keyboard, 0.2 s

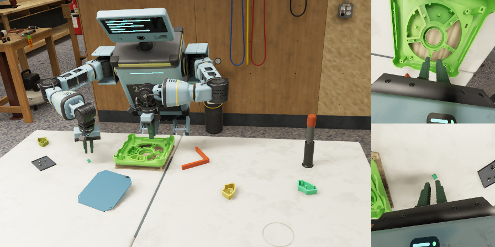R -497 798 1474, -14 97 18, -97 -9 -24, 14. L -203 753 1503, 1 100 0, 21 0 98, 16. Base. Camera 868, -3 42 91, 100 7 0

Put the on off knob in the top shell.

R> d1 f5 s5 i5 q13 l1 L> d43 r9 s8
